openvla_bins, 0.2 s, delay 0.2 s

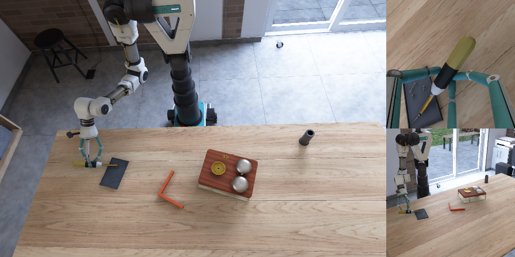R -503 173 1112, -7 94 34, -23 -34 91, 17, tips 0 -27 198, 4 7 195, -6 7 196. Base. Camera 1808, -9 -49 -86

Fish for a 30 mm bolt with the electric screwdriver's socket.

128 128 128 128 128 128 28 128 128 128 128 128 128 128 128 128 128 128 128
